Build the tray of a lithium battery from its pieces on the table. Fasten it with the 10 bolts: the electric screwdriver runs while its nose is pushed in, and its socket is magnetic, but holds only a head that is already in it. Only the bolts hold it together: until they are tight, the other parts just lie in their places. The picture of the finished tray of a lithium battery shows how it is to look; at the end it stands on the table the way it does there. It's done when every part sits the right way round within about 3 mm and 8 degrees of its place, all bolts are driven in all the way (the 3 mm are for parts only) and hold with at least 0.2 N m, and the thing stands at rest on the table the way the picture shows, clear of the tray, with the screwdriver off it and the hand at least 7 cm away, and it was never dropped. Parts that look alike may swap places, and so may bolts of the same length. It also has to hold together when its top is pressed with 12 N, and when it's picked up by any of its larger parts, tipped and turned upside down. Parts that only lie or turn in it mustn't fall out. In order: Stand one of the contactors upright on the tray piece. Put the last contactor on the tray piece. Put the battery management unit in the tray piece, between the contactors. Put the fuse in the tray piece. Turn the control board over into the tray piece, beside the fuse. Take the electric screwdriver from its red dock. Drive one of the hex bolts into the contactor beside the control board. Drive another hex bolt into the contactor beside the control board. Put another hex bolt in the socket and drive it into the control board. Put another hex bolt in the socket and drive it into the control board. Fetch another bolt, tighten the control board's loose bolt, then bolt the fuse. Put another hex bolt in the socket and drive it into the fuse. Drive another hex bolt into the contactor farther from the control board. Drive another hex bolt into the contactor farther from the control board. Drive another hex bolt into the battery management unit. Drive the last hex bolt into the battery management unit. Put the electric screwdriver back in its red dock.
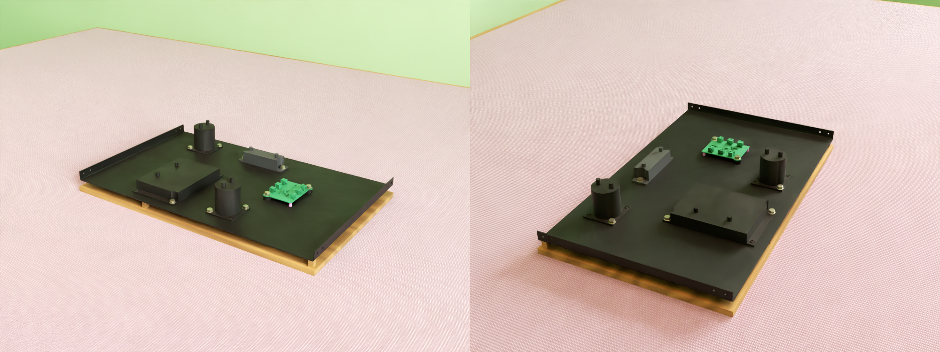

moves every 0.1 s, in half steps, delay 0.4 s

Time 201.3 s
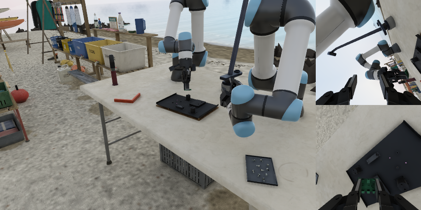C525 R529617556498592462492538592029 L574597505504474597450583524051

R473526533526554495500
R473528530522548497500
R479534522517534498500
R489542512511520498500
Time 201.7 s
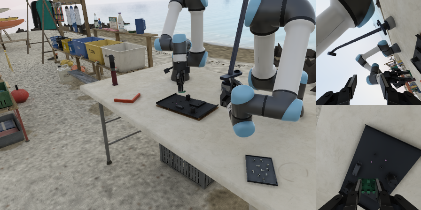C525 R522622563499598481535518592029 L574597505504474597450583524051

R495540504504510501500
R497534500
R500520500
hold
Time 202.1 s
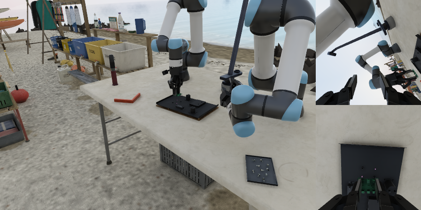C525 R516630570500600499567501574029 L574597505504474597450583524051

R500500500
hold
hold
hold
